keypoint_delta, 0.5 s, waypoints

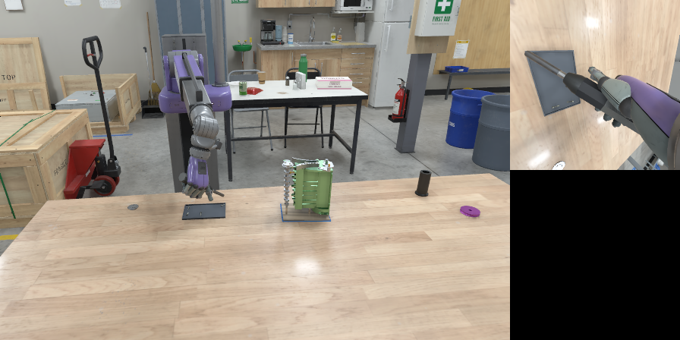R -230 561 1047, -63 75 21, 41 55 -73, 0, tips 65 96 79, 21 44 89, 5 35 82, -11 32 77, -27 41 73. Base. Camera 659, -1 42 91, 100 1 0

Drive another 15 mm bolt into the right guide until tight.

R473540453523515512529516516t499500501i500498496m500500496r500499496l500500498 B500500500
